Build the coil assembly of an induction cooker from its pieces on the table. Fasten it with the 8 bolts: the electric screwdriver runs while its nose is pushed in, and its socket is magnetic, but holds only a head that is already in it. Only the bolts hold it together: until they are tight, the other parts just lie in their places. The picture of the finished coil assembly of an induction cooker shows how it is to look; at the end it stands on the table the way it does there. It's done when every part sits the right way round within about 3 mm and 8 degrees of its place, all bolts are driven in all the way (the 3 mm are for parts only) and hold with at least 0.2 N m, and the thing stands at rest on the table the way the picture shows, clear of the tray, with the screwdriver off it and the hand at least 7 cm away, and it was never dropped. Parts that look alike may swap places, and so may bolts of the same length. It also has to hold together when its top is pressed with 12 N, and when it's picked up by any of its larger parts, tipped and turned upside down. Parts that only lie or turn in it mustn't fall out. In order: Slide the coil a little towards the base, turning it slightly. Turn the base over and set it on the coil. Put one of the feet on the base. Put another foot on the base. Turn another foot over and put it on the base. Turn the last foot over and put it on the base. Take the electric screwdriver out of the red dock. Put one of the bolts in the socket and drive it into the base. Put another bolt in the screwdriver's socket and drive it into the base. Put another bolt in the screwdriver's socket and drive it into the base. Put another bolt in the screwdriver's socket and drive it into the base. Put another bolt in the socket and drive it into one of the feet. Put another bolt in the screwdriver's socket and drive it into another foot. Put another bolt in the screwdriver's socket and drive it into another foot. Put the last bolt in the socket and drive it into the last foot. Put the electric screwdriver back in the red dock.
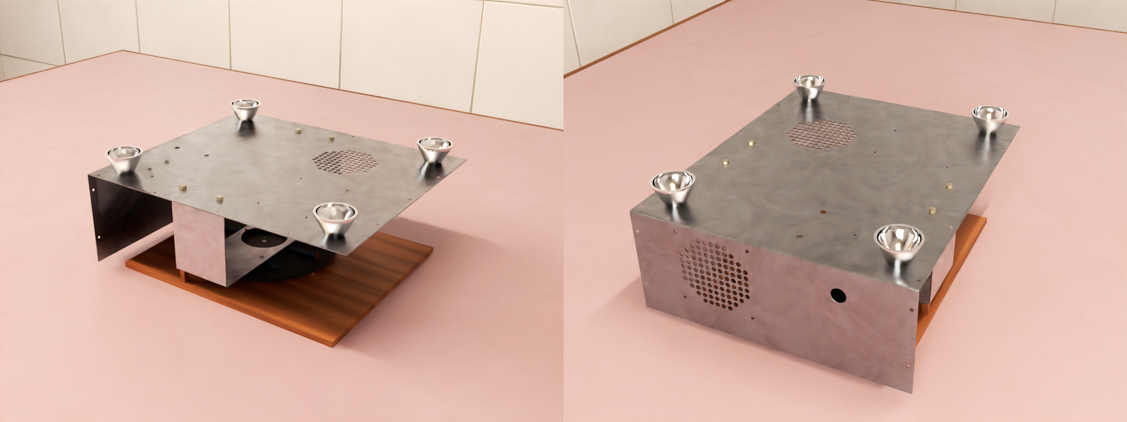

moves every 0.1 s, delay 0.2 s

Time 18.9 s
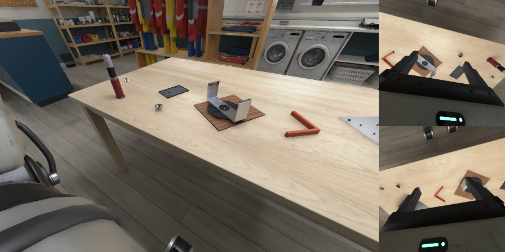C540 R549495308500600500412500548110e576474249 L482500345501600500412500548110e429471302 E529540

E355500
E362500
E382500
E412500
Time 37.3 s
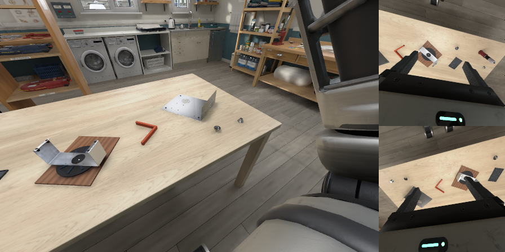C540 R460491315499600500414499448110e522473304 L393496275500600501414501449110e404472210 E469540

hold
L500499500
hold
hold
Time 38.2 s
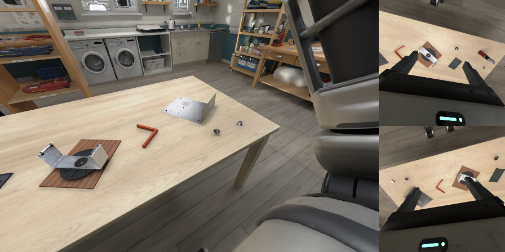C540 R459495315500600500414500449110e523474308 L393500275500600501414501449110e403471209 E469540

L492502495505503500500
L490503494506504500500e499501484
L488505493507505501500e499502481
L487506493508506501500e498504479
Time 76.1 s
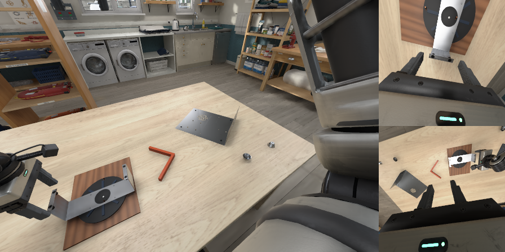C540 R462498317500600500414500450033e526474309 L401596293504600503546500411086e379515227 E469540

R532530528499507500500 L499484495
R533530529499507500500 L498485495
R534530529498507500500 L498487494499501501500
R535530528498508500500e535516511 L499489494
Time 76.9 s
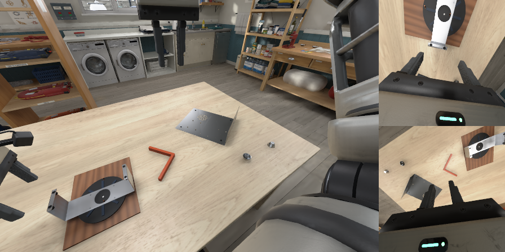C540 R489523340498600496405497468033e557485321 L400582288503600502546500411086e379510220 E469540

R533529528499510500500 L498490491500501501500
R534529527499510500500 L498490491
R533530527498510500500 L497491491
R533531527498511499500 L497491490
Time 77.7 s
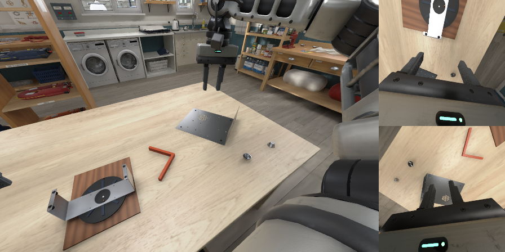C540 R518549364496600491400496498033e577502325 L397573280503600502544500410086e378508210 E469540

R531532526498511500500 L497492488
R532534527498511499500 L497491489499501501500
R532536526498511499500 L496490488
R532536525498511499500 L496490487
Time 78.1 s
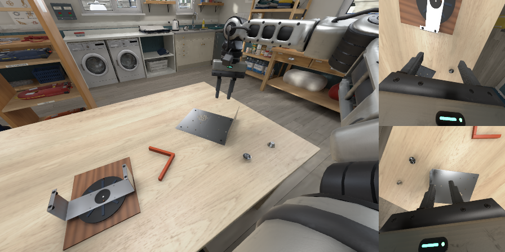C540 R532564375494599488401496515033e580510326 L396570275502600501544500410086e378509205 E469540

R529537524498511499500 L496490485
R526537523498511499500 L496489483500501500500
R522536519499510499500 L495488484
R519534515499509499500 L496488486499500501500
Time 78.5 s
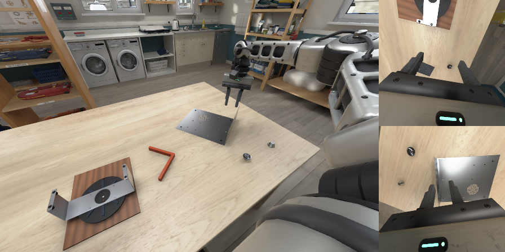C540 R546580387493599485405498532033e578517329 L394565269501600501543500410086e378509199 E469540

R514527510499506500500 L497490489499500501500
R508518507500504500500 L498494493
R503509503 L499497496
hold
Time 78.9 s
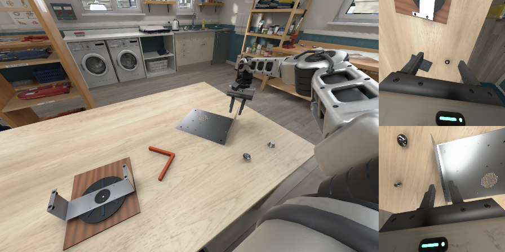C540 R554594393492598484410500544033e571525332 L393560263500600500542500409086e378511192 E469540

R500500500500500500500
hold
hold
R500500500
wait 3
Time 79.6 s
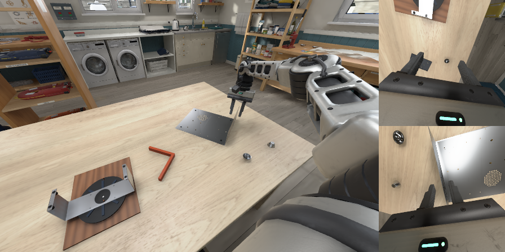C540 R555597394492598484411500545033e570527333 L393559262500600500542500409086e378511191 E469540

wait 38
R500503500
R500506500
R499512498
R498519496
R498526495
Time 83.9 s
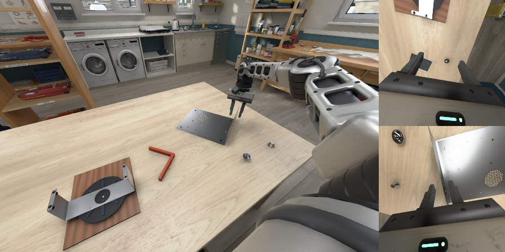C540 R555598394492598484411500545033e570528333 L393560262500600500542500409086e378511191 E469540

R497530495
R496529495
R497525496
R498518497
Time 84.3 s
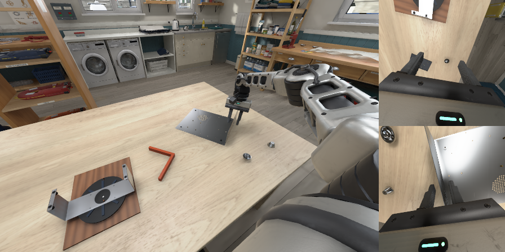C540 R554610391492598484411500545033e570532333 L393559262500600500542500409086e378511191 E469540

R498511498
R499505499
hold
R500500500
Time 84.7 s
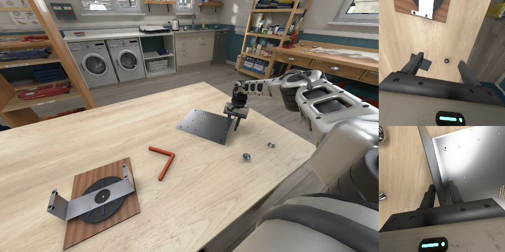C540 R553617390492598484411500545033e569536333 L393559262500600500542500409086e378511191 E469540

R500500500500500500466
hold
hold
hold
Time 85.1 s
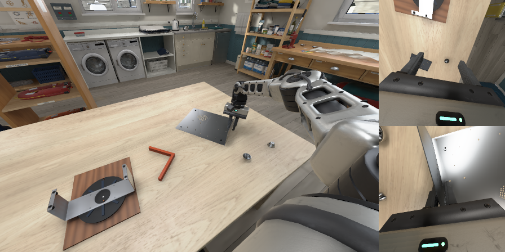C540 R553617390492598484411500545002e569536333 L393560262500600500542500409086e378511191 E469540

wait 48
R500498500
R500494500
R500486501
R501479502
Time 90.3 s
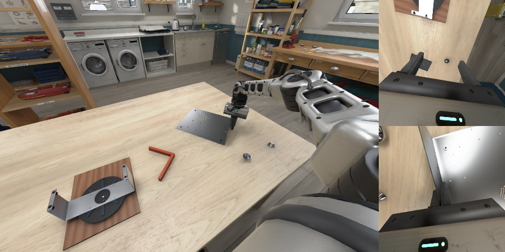C540 R553617390492598484411500545001e569536333 L393559262500600500542500409086e378511191 E469540

R501474503
R500475503
R499480502
R499487501
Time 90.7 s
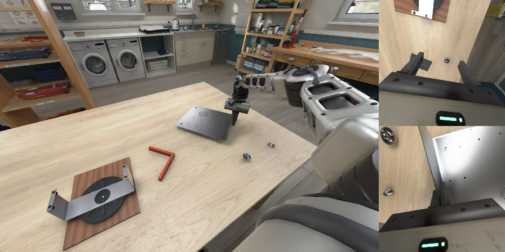C540 R554609391494598483411502545001e570532333 L393559262500600500542500409086e378511191 E469540

R499493501
R499496500502500503500
hold
R500498501502500503500
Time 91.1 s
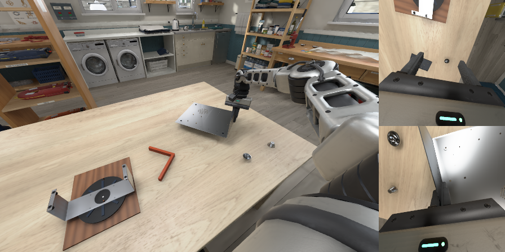C540 R553605391494598483411502545001e571530333 L393559262500600500542500409086e378511191 E469540

R499498501502500503500
hold
hold
hold
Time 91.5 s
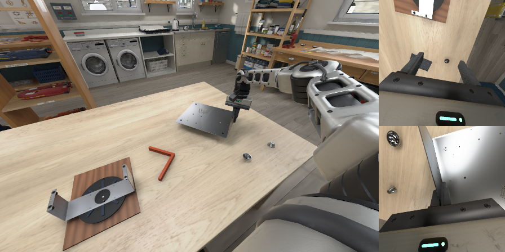C540 R554605391492598483411501545001e572530332 L393559262500600500542500409086e378511191 E469540

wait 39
E501500
E513501
E539503
E572506
E604509
E626512
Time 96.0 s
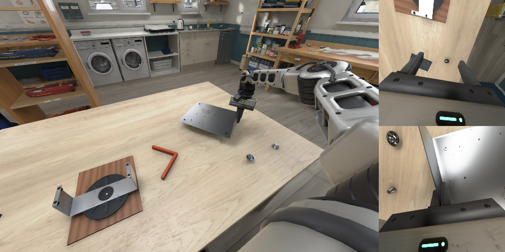C541 R562605388492598484413501550001e578530328 L394559268500600500537500407086e376511198 E472540

E636513
E630512
E611510
R500498501503500501500 E580507
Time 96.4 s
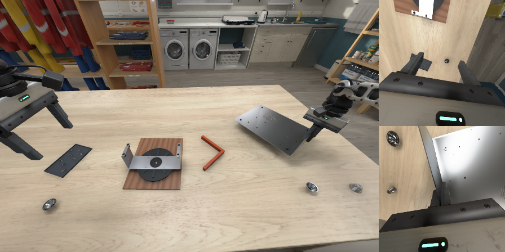C543 R628604339485598490448501585001e613529279 L423559313500600500489500401086e375510260 E501543

hold
hold
hold
hold
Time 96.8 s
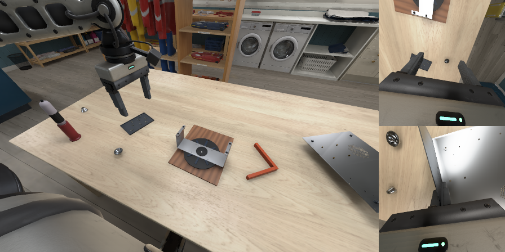C545 R659603280482598497485500599001e622528231 L461558337500600500451500413086e395510307 E524545

hold
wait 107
R500496501 L500500500500500500460
R500492502503502500500 L503499500500498499460
R499485503504505499500 L507497500499495498460e504493502
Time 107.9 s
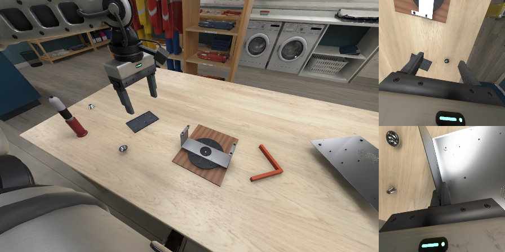C545 R660603277482598497487500599001e622528228 L463558337500600500449500414086e397510309 E525545

R497476504504508498500 L514494500498490497485
R495468505505512498500 L522491500497485496500
R493462507506516498500 L528489500496480494500
R492459509506519498500 L531488500495476493500
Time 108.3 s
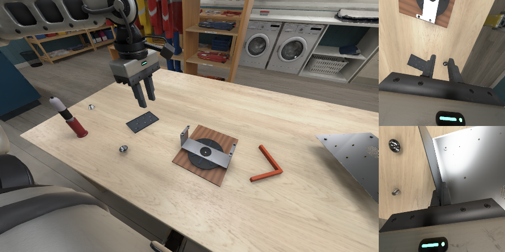C545 R659597278484599501497499600001e623525225 L468557338503600498459500409031e399508311 E525545

R491459510507522498500 L532488500494473493500
R491462511507523499500 L532488500492472492500e515488505
R490465511508524499500 L530488499491471492500
R490467512508525499500 L528488500490471493500
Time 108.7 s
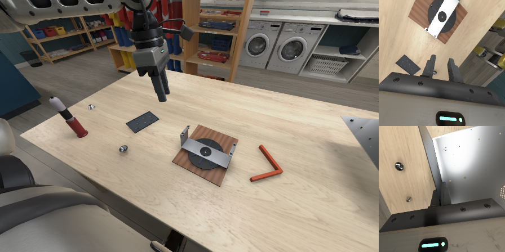C545 R656580281489599511528493596001e623519215 L482552338515599493495494400031e406503315 E525545

R489469512508525500500 L527489500489471494500
R489471511508524501500 L526490501488472494500
R490473510509524502500 L525491501487473494500
R491474511509524502500 L524492500487473494500
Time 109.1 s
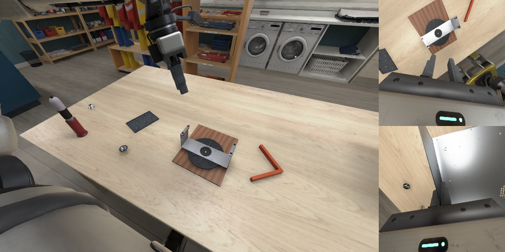C545 R651567286496597522562486577001e623516209 L494546338529595487536477410031e412499317 E525545

R491476511508524502500e498493496 L523493499486474495500e508494502
R491477511508524503500 L523492499485475496500
R490479511509523503500 L523492499484475496500
R490481511509523503500 L522493499483476496500
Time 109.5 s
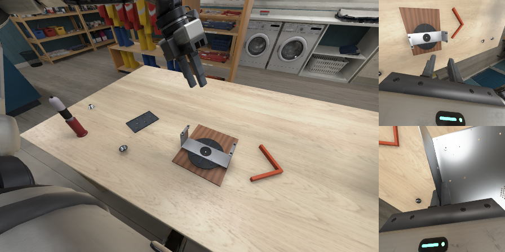C545 R647557291501595532587483546001e622514206 L505543338542589482565457437031e416497318 E525545

R490481511509523504500 L521493500483477497500
R490481511509523505500 L521493501483477497500
R490482510509522505500 L521493500482478497500
R489482510509522505500 L520493500481479497500
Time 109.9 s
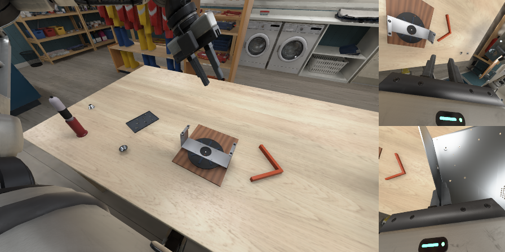C545 R643549295507590542599488509001e622513204 L515540338554581477578442477031e420496320 E525545

R489482509508522506500 L519494500480480498500
R489484509508521507500 L519495499480482499500e510497503
R490485510509521507500 L520494500480482499500
R489485510509521507500 L520494500480482498500
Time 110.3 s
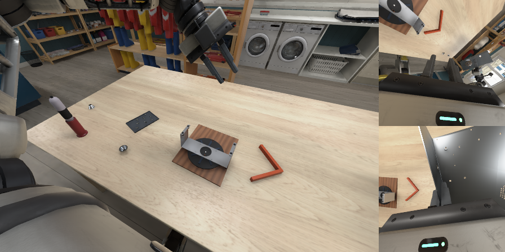C545 R638543300512586549596502473001e622513203 L524537338564572473577439520031e423496321 E525545

R488485510509521507500 L519494499479483498500
R488485510508520508500e498490505 L518494499479484499500
R488486510508520509500 L518495499479485500500
R488486509509520509500 L518496499478486500500
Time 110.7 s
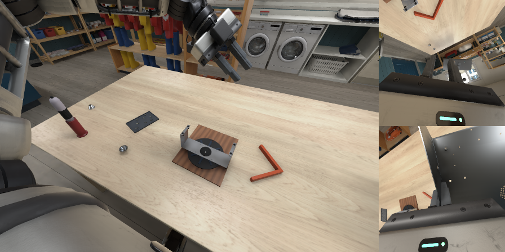C545 R633537304518581556580521444001e622511203 L533535338573562470566450557031e428496323 E525545

R488488509509520509500 L519496500477486499500
R488488509509520510500 L520496500478486499500
R486488510509519511500 L520496499478488500500
R486488510510519512500 L520496499477489500500
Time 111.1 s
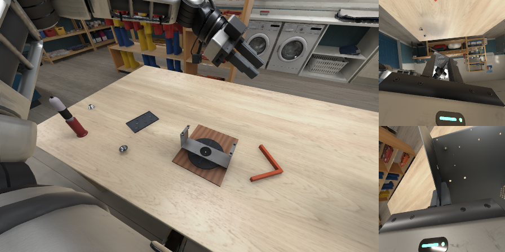C545 R628532309523576561554542427001e621508205 L542533337580551467550475583031e432497325 E525545

R486490510510518512500 L519498498477489500500
R486491510510518512500 L519499498477490500500
R485490510510518513500e497490508 L520499498477491500500
R484490511510518514500 L521500498477492500500
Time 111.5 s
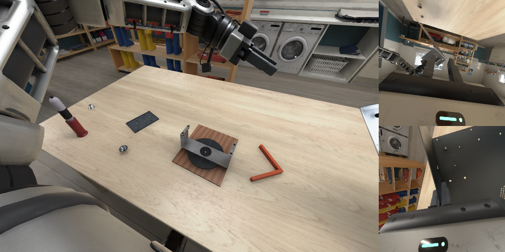C545 R622528314527570566521563425001e621506208 L550532337585539465535506593031e438499327 E525545

R483491511510518514500 L522500497477492501500
R483492511510517514500 L522501496477493501500
R484492510509514513500 L521502496480494500500
R486493509507511511500 L518502496484496500500
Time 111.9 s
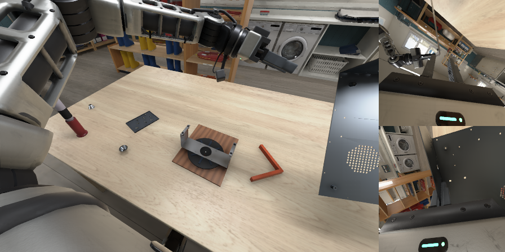C545 R615525319532564570486576436001e620502212 L560531336589528464523539589031e444503329 E525545

R490496506504507507500 L512500497489497500500
R495497503502504504500e498495503 L507500498494498500500
L503500499
R499498499500500502500
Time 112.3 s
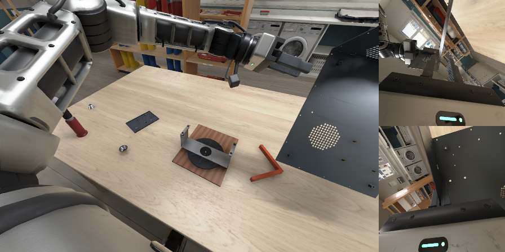C545 R610523323534561572467579448001e618500217 L567532335591520464518558580031e450507330 E525545

R499499499500500502500 L500499499500500500500
hold
hold
R499498499500501502500 L499500500
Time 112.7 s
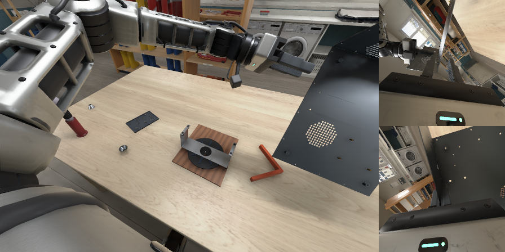C545 R610522323533561572464579449001e618499217 L568532334591520464518559579031e451507330 E525545

hold
hold
hold
hold
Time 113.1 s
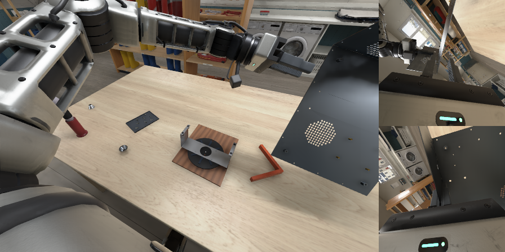C545 R610522323533561572463578450001e618499217 L568532334591520464518559579031e451507330 E525545

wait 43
L502500499
L505500498
L511501495
L516503493500499500500
L521504491
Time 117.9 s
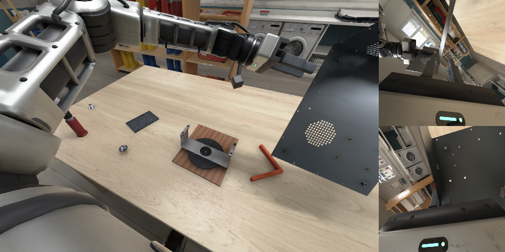C545 R610522323533561572463578450001e618499217 L569532334591520464518559579031e452507330 E525545

L525505490
L527506490
L526506490
L523505490
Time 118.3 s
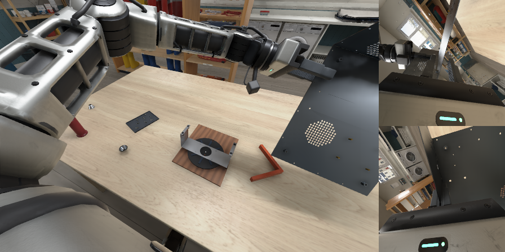C545 R610522323533561572463578450001e618499217 L579534330591520465517559579031e459509330 E525545

L520504491
L515503493
L509502496
L504501498
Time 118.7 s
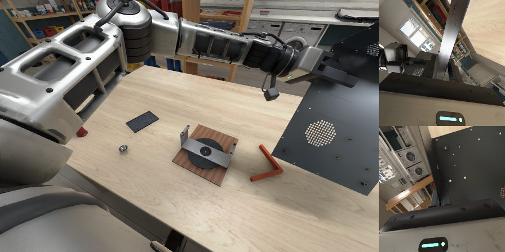C545 R610522323533561572463578450001e618499217 L589536326591520465518559579031e469511328 E525545

hold
R499499499
L499499500500500500470
hold
hold
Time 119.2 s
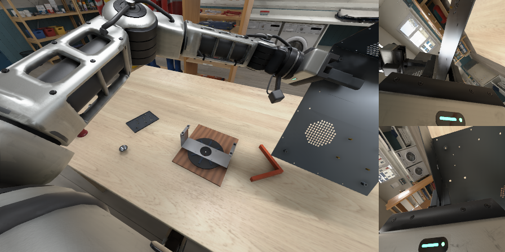C545 R610522323533561572463578450001e618499217 L591537325591520465517559579031e472512328 E525545

hold
hold
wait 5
R500499499500500501533
R500500500500500500500
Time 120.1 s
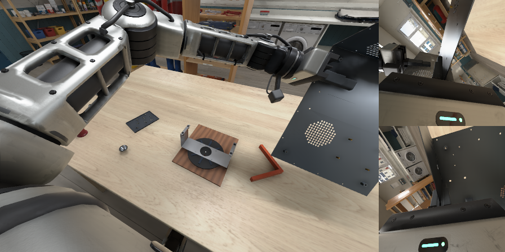C545 R610523323533561572463578450001e618499217 L591537325591520465517559579001e472512328 E525545

hold
R499502499
hold
hold
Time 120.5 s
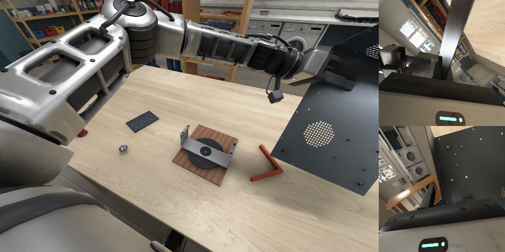C545 R610522323533561572463579450033e618499217 L591537325591521465517558580001e472511328 E525545

hold
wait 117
R499498498
R497495495
R494490489
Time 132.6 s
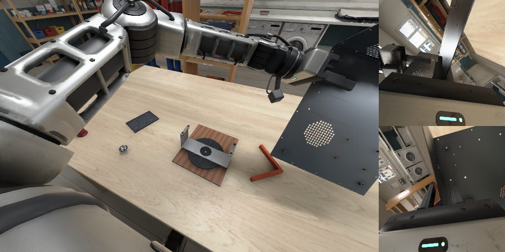C545 R610523323533561572463578450033e618500217 L591537325591522465517558580001e472511328 E525545

R492485483
R490481477
R489479473e498496482 L498498500499500498500
R490481472499500501500 L493497502502501497500
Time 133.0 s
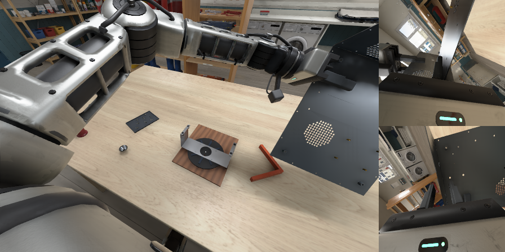C545 R608519318533561572463578450033e618499214 L591537325591522465517558580001e472511328 E525545

R493485474498501502500 L485497504504502496500e486499504
R498493476497502503500 L475497506508503494500
R501500476495502505500 L467498507512504493500
R504506477494502506500 L463498508516504491500
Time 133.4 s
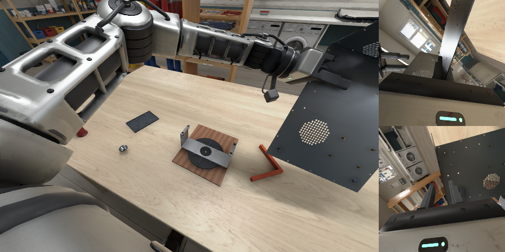C545 R604511307533563571462577449033e618499207 L588537326591521465519554582001e469511329 E525545

R507510478493503506500 L461498507518505489500
R508515479493504507500 L460500507519506488500
R508517480493504507500 L460501506520506488500
R508519481492504507500 L461502504520506488500
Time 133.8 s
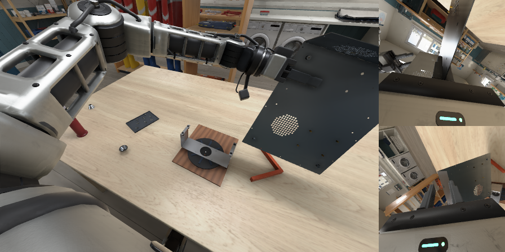C545 R606513296530571564454570445033e619502202 L572537330591519464530530591001e453513332 E525545

R509521482492504507500 L462503503520506488500
R509522483492504507500 L463505503520506488500
R509522484492504507500 L464507504520505487500
R509524484492504506500 L465509504520505487500
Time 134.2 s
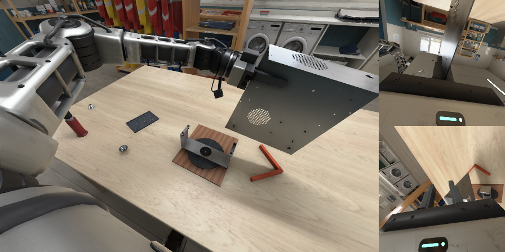C545 R610521288525580554444558441033e620508198 L555539332591516461540494591001e437519332 E525545

R509527483491504506500 L466511503520505487500
R509527483491505506500 L467512500520505487500
R508527483492505506500 L468513499520505486500
R508528483492505506500 L468514499520505486500
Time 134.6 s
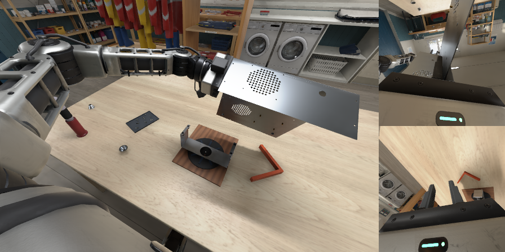C545 R614532281519588542435544438033e620513194 L539543334590513459543458580001e424527329 E525545

R508529483491505506500 L467516500520504486500
R509529483491505506500 L468519499520503486500
R508530481491505506500 L469521498520503486500
R508531481491505505500 L471523497520504486500
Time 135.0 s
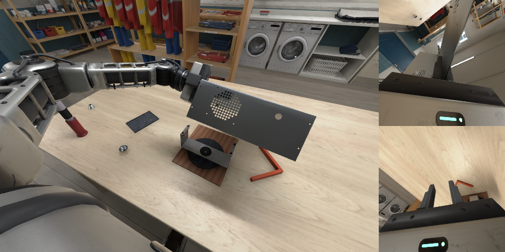C545 R617544274514595529427530439033e620519191 L525550334589509456536427558001e413535324 E525545

R507532482491505505500 L471526497519504486500
R506532482492505505500 L473530497517503487500
R505530482492505504500 L475532497516502488500e492510491
R505528483493504503500 L479533495515502489500
